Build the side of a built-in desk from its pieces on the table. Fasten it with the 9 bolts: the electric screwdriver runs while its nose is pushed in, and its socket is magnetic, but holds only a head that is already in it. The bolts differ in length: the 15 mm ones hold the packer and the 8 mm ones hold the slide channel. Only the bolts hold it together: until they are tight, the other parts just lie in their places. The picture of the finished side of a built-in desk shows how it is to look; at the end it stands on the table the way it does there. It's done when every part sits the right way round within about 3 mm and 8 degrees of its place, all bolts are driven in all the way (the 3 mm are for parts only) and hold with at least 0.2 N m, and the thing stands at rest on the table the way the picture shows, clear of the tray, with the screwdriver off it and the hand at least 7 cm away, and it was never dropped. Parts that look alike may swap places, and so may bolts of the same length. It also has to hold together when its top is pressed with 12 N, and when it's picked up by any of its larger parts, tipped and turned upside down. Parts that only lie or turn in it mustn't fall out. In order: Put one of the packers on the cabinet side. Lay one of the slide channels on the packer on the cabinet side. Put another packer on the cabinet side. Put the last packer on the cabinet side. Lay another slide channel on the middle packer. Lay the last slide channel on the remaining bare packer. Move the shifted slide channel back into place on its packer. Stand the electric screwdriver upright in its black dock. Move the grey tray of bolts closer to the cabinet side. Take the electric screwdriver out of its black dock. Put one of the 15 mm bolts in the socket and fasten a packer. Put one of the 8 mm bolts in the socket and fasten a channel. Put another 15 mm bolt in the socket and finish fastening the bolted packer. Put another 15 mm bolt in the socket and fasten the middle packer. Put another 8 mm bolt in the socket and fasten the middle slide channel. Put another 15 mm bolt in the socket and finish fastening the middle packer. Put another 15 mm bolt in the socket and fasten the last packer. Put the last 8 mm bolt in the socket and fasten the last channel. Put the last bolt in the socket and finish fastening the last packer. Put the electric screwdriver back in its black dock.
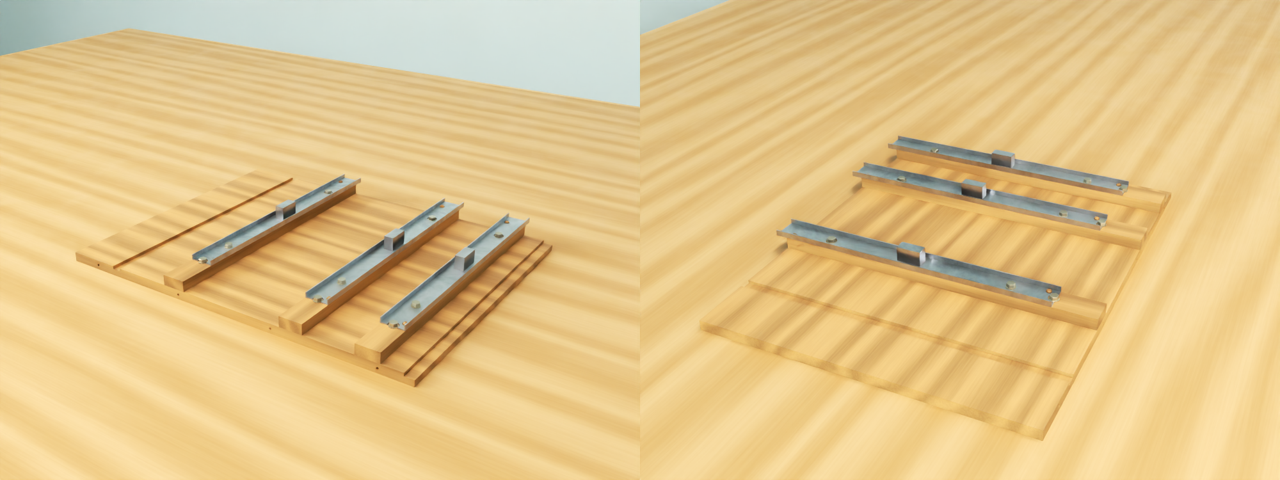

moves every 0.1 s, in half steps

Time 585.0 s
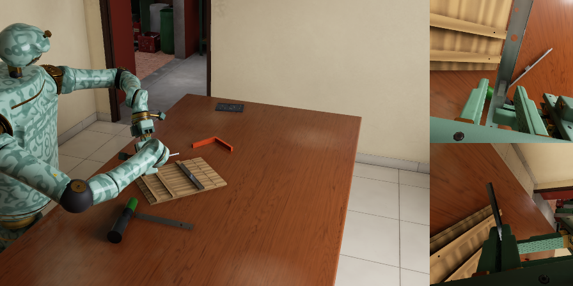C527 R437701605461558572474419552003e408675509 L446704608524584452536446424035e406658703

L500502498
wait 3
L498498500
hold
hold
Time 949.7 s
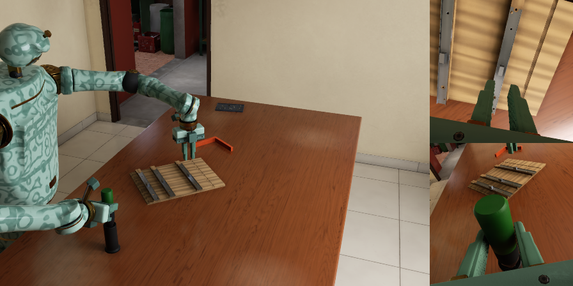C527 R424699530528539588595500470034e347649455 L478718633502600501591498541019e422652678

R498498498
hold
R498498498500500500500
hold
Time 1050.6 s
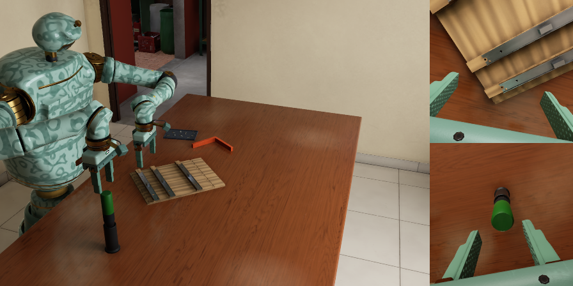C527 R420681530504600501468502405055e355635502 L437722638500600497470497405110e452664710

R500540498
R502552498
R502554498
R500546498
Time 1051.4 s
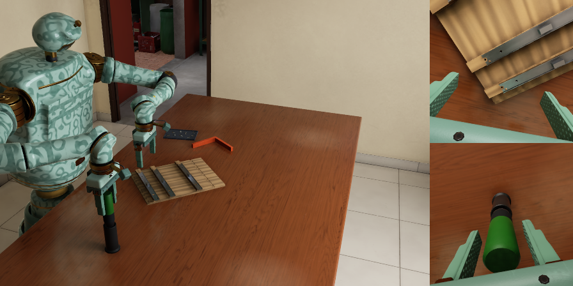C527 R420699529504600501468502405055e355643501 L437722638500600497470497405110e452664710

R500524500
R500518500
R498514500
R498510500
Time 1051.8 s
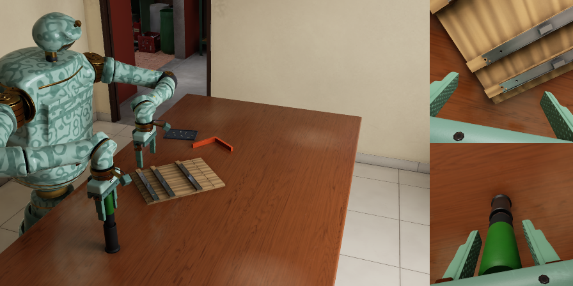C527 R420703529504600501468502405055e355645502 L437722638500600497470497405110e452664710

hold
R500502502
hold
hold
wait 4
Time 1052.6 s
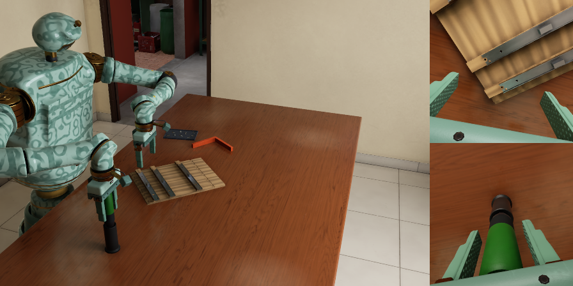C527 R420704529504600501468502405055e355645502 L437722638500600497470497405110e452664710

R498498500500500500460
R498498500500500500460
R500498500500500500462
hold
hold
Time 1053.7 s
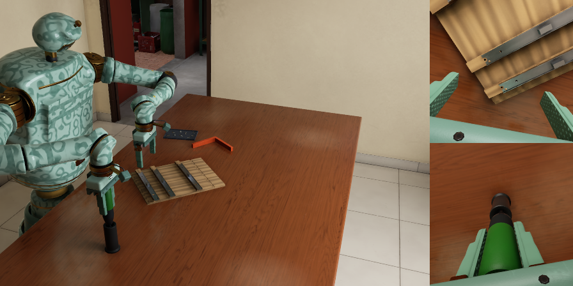C527 R420698529504600501468502405034e355643501 L437722638500600497470497405110e452664710

R500412502
R500406502
R500410500
R500418502
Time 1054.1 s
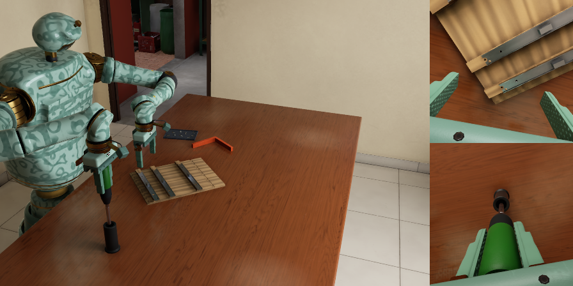C527 R420679529504600501468502405034e355635502 L437722638500600497470497405110e452664709

R500434502
R500450502
R500470502
hold
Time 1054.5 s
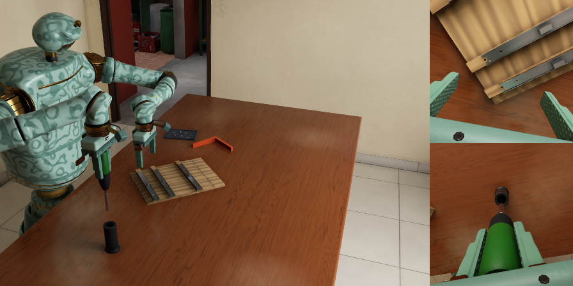C527 R420669530504600501468502405034e356630503 L437722638500600497470497405110e452664709

R500496500
hold
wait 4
B500500502
B500500511
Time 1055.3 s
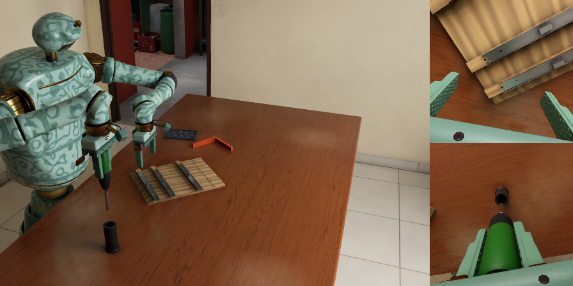C527 R421669530504600501468502405034e357630503 L437722638500600497470497405110e452664710

B500500526
B499500541
B499500554
R498496502498500500500 B499499564
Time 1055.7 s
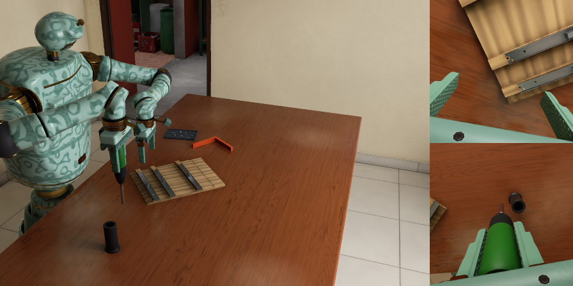C527 R433669540504600501479502402034e372630506 L437722649500600497481497402110e444664722

B499499569
B499499569
B500500566
B500500558
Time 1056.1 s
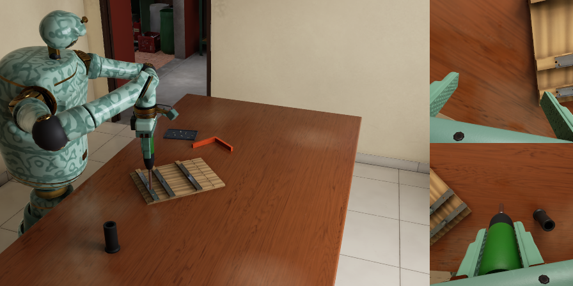C527 R451669561503600501499501400034e399630515 L433722669501600497501497400110e425664742

B499500547
B499500532
B500500515
hold
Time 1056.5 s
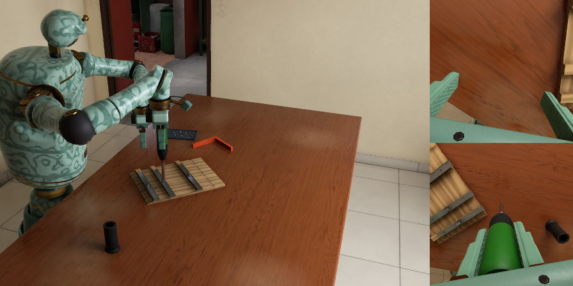C527 R458669573503600501509501400034e411630522 L430722678501600497511497401110e414664750

hold
hold
hold
hold
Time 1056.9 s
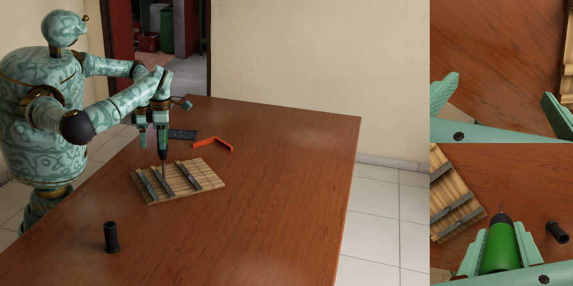C527 R459669572503600502509501400034e411630522 L430722678501600497511497401110e415664750

hold
hold
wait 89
L498498500500500500494
R498496510 L504500508500494500500
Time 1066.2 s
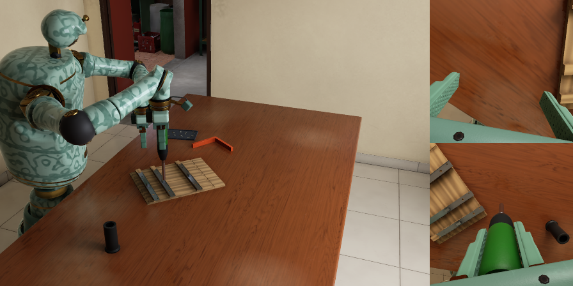C527 R459669572503600502509501400034e411630522 L430722678501600498511497401108e415664750

R496496526 L514500520500484500488
R491496548 L525502538500470500500
R487494566 L537502555500458500484
R485494580 L545504567500448500500
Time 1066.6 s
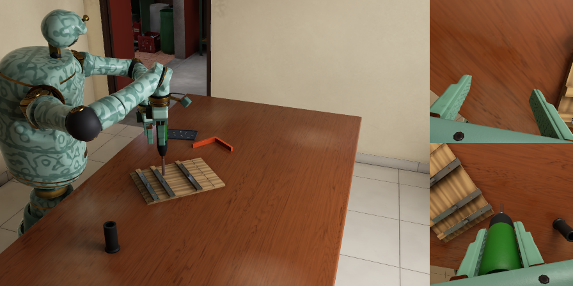C527 R458669579503600501509501400034e415628526 L434723684501600498527497404078e411663755

R487494590 L551506575500442500485
R487492594 L555506577500438498500
R487492596 L557506577500438498485
R485492596 L557506577500438500500
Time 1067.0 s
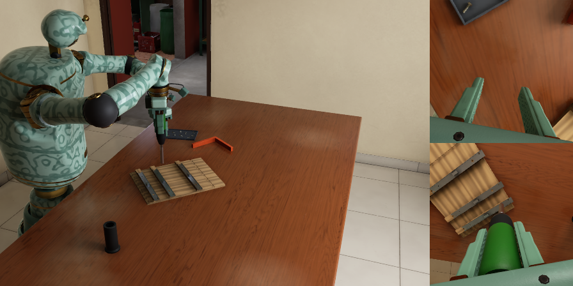C527 R455668601503600501509501400034e425623538 L447724702502600498570497428045e405661762

R485494596 L555506577500438500484
R485494598 L555506579502438498500
R487492598e535490578 L555504579502438498486
R487492596 L555504577500440498500
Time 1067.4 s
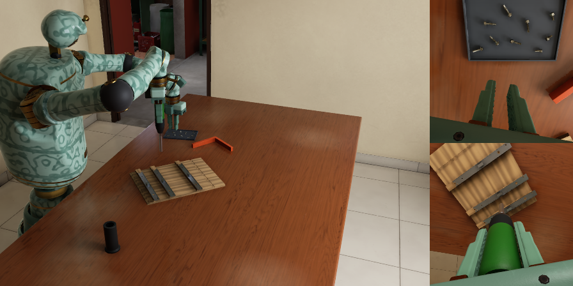C527 R452667622503600501509501400034e433619554 L459726719503600500594498467015e403660764

R487494594 L553506571500442500494
R485492586 L545512561502450500500
R485494574 L531526544502464498500
R489494558 L518534526502478498500
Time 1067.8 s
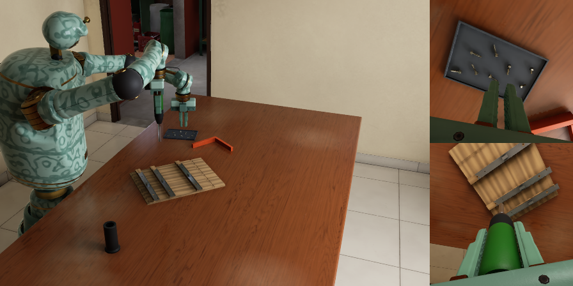C527 R449666638503600501509500400034e437616570 L468728731502600501600498501009e404661763

R493496544 L508534510e500510488
R496496526502500500500e504504522 L502522500
R498496510 L498508498e500502496
L498504500500500500500
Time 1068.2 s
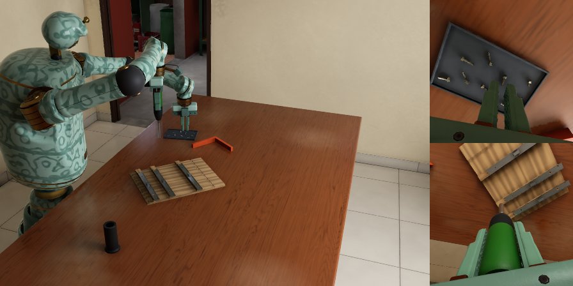C527 R448667646503600501509501400034e438616576 L470735734502600501600498507009e404663762

hold
hold
hold
hold
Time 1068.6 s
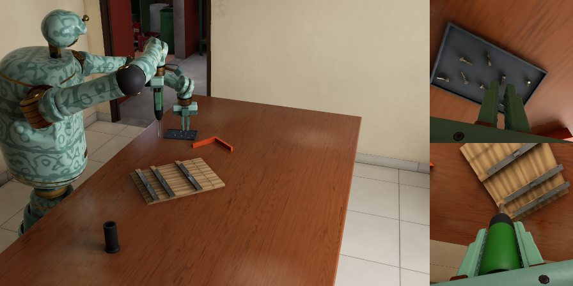C527 R448666646503600502509501400034e438616576 L470735734502600501600498508009e404662762

hold
hold
R498496500
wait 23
L500502498
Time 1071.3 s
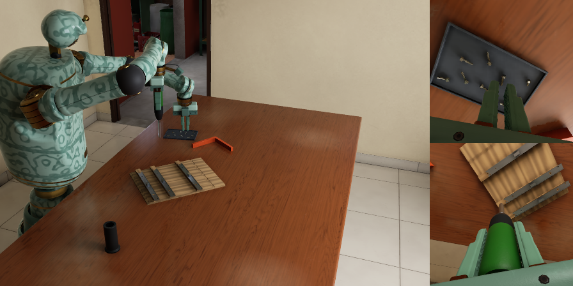C527 R448666646503600502509501400034e438616576 L470734734502600501600498508009e404662762

L500506498
L498510498
L498512496
L500514496
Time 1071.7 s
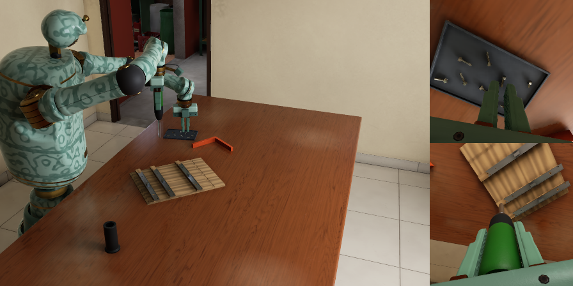C527 R448666646503600502509501400034e438616576 L470736734502600501600498508009e405663761

L500512498
L500508500
L500508500
L500508498
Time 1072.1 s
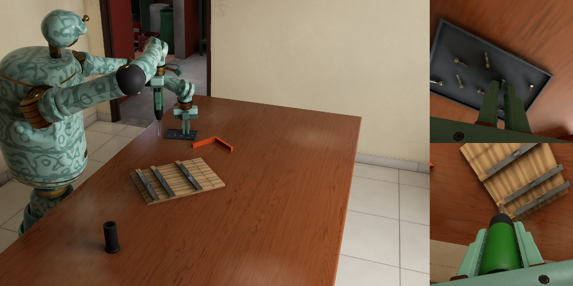C527 R448666646503600502509501400034e438616576 L471739733502600501600498508009e405665760

L498506498
L498504500
L498504500
L500502500
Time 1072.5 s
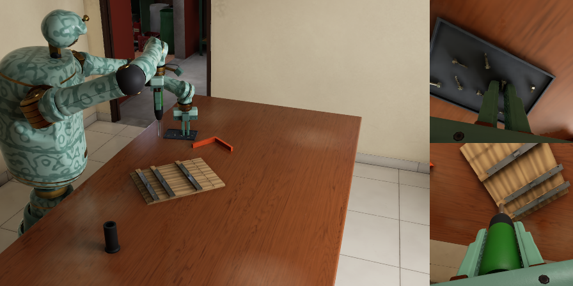C527 R448666646503600502509501400034e438616576 L471740733502600501600498508009e405665760

L500502500
hold
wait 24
L500502500500500500491
hold
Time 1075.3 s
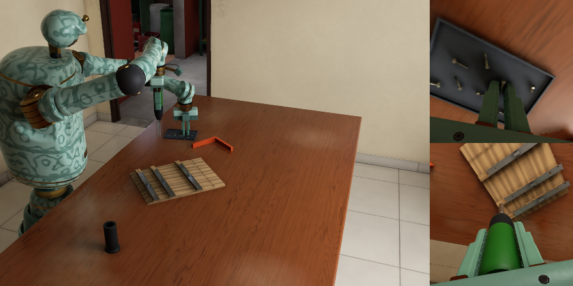C527 R448666646503600502509501400034e438616576 L471740733502600501600498508009e405665760

L498502500
hold
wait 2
L498496500
L498480500
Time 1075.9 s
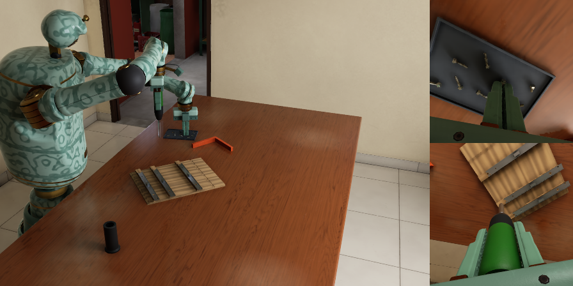C527 R448666646503600502509501400034e438616576 L471740733502600501600498508002e405665760

L498462496498496498500
L492446482490480498500
L486444468484460496500
L481462458476444498500
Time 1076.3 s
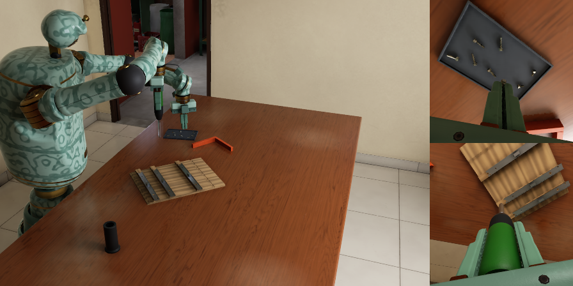C527 R448666646503600502509501400034e438616576 L469730728506600494596496528002e403661763

L477482450472436500500
L477494448468434502500
L477494448468434504500
L475492448466436508500
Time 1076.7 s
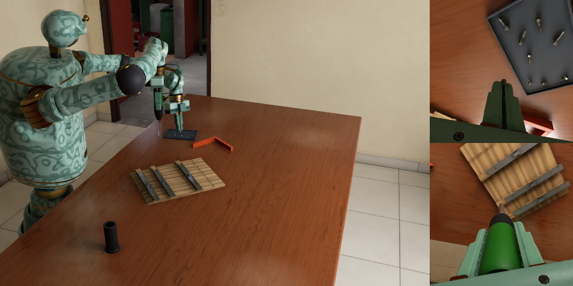C527 R448666646503600502509501400034e438616576 L464728717511596475571509569002e397661768

L475490448464436511500
L477492448464438515500
L477492448462438517500
L477492448462440519500
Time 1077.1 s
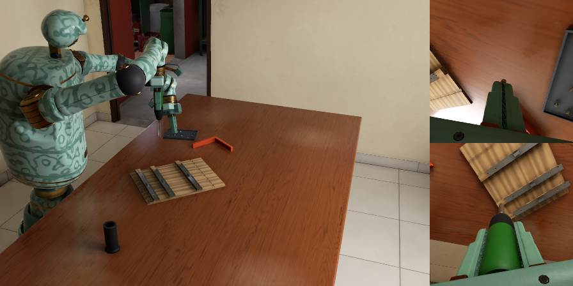C527 R448666646503600502509501400034e438616576 L459726705516589457531537588002e391662771

L477492450462442521500
L477492448460444525500e480502510
L475490448458446527500
L477488448458450531500
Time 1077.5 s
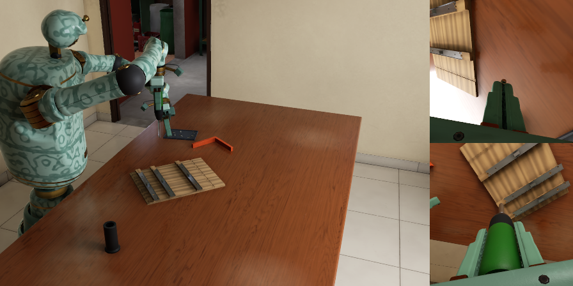C527 R448666646503600502509501400034e438616576 L454724693521577440486563576002e387663773

L475490450458452533500
L475490450455454535500
L475490450455456537500
L475490450455458539500
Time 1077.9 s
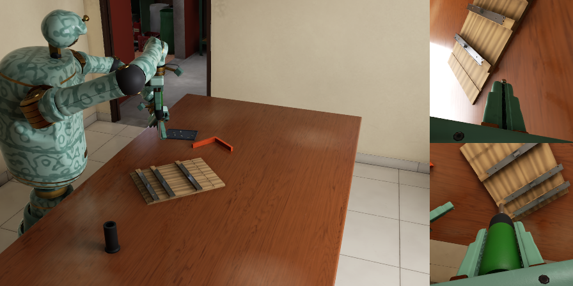C527 R448666647503600502509501400034e438616576 L449721683525563427450573546002e383666773

L475490452455462541500
L475488452453466543500
R496498502 L477486452451468545500
R486500510 L477488452451470547500
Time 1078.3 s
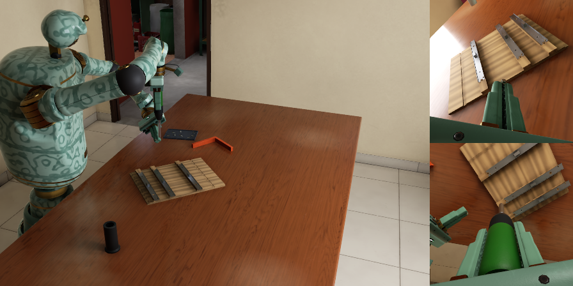C527 R448666647503600502509501400034e438616576 L444718671528542414417556500002e381671773

R474504522 L475488452453474547500
R461506535500500498500 L475488454455478547500
R453508541 L477488456455482543500
R453508539 L481490464461486537500
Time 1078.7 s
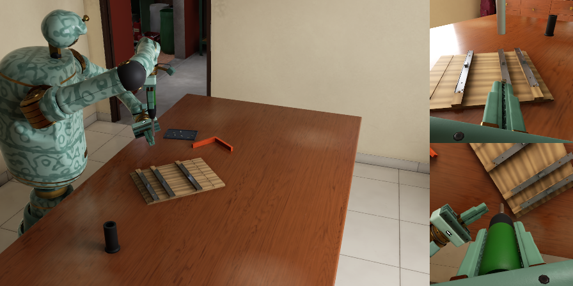C527 R440668654504600501509501400034e437614582 L439715661531523408406520474002e377680769

R460508533e502504532 L484492472470490532500
R472504526 L488492478478494524500
R482502516 L492494486484498516500
R490498508 L494498492e488516490
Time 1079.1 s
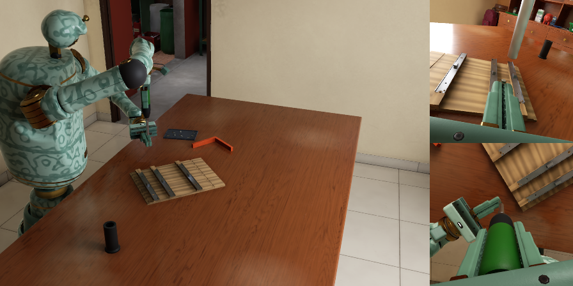C527 R434670659504600502509501400034e438615588 L437713657531514406405500469002e374687766

hold
R498498500
L500500500
hold
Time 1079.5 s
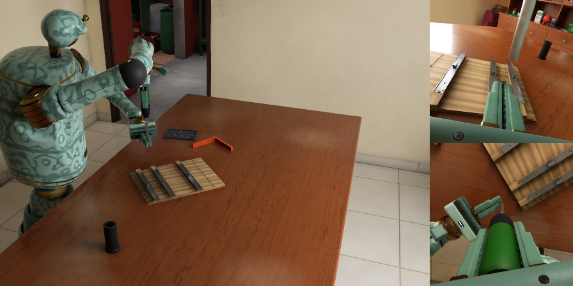C527 R434670659504600502509501400034e437615588 L437713657531514406405501469002e373688765

hold
hold
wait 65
R500504500
R500510500
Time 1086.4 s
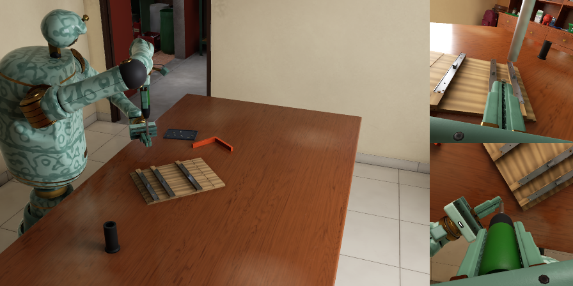C527 R434671659504600502509501400034e438615588 L437713657531514406405501469002e373688765

R502516500
R502516500
R500514500
R500510500
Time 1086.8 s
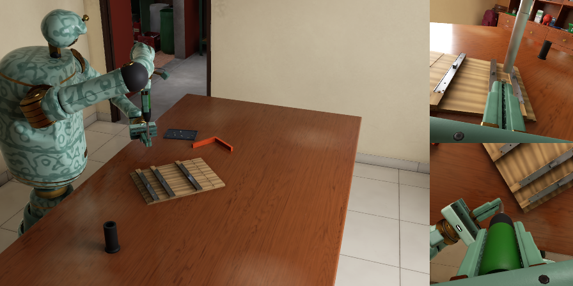C527 R435674660504600502509501400034e438617588 L437713657531514406405501469002e373688765

R498508500
R498508500
R498506500 L498498500
R500504500
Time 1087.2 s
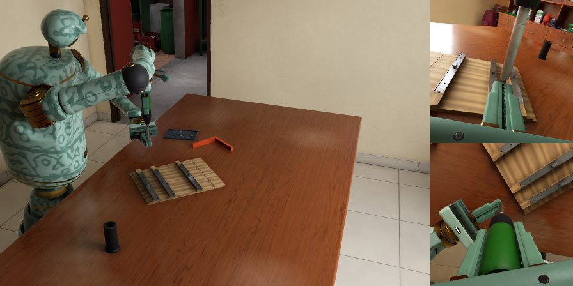C527 R435676660504600502509501400034e439619588 L437713657531514406405501469002e373688765

R500502500
R498500500
R498502500
R498504500
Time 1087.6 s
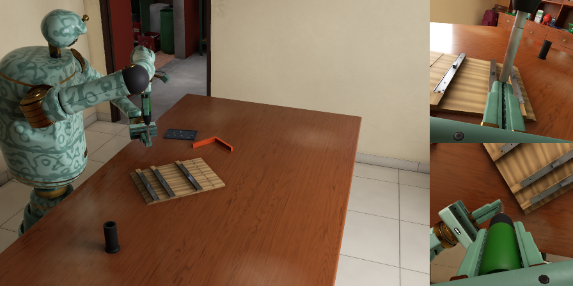C527 R435677660504600502509501400034e439619589 L437713657531514406405501469002e373688765

R498506500
R500510500
R500512498
R498512498
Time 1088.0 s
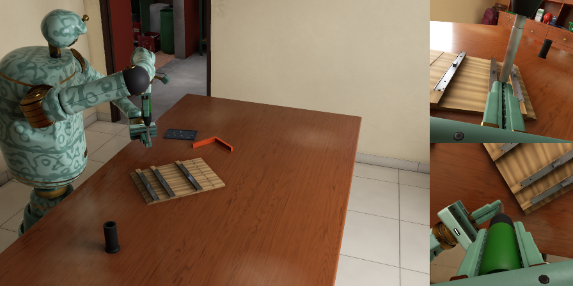C527 R435679660504600502509501400034e439620589 L437714657531515406405501469001e373688766

R498510498500500498500 L500492498
hold
L500494498494500498500
R500504500 L500494496490500496500
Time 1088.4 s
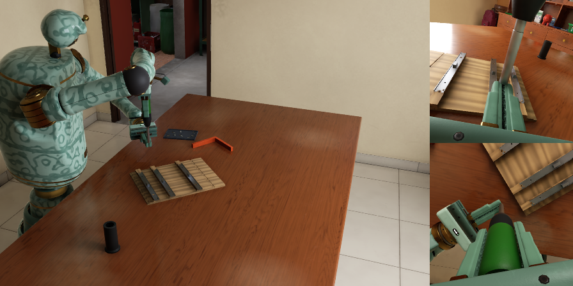C527 R435679660504600502509501400034e439620589 L438714657531513406405501469002e373688765

L498494496486500496500e466542478
L498494498486498496500
L500494498486498494500
L500494496486500494500e472534472
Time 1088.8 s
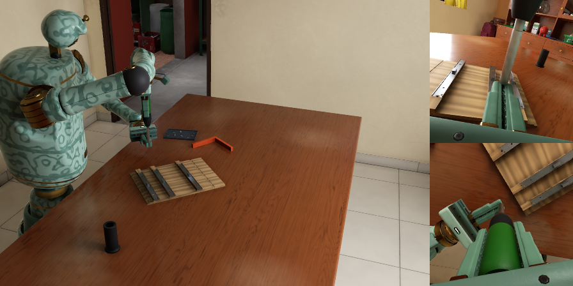C527 R435679660504600501509501400034e439620589 L438713657532503405405501468002e367696761

L500496498490500496500
L498496498494500498500e484518484
R500502498
R500498498
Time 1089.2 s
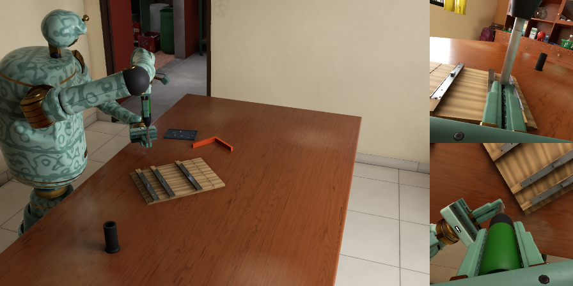C527 R435679660504600502509501400034e439620589 L438713656532500405405501468002e364700757

R500496500 L500494500
hold
R498500500
hold
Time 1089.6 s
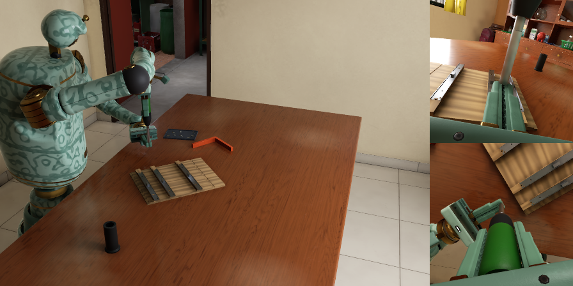C527 R435678660504600502509501400034e439620589 L438713657532500405405501468002e364700757

hold
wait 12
R500500498
R500498498
R500494498 L498498498500500500514
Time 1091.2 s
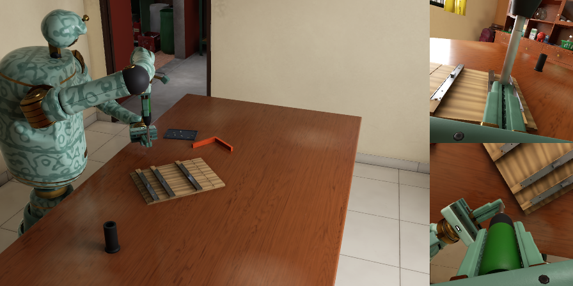C527 R435678660504600502509501400034e439620588 L438713656532500405405501468002e364700757

L498498500500500500506
hold
hold
R498496500
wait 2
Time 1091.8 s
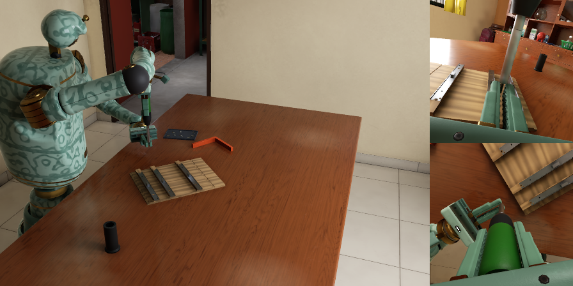C527 R435678660504600502509501400034e439619589 L438713657532500405405501468005e364700757

R498494500
R498490500
R498486500
R498482500
